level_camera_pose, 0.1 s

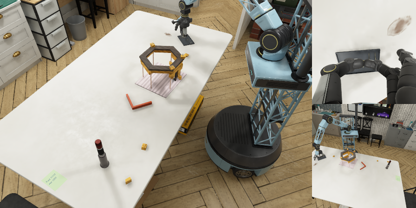R 222 1111 1813, -1 100 7, -20 -7 98, 0, tips 0 -13 158, 30 100 174, 0 9 160, -30 106 172. Base. Camera 1154, 0 73 68, 100 0 0
R556778703499600507480493598000t500500500i500500500m500500500r500500500 B500500500

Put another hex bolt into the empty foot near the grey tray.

R553769701498600507469493595000t500503498m500495497r500505497
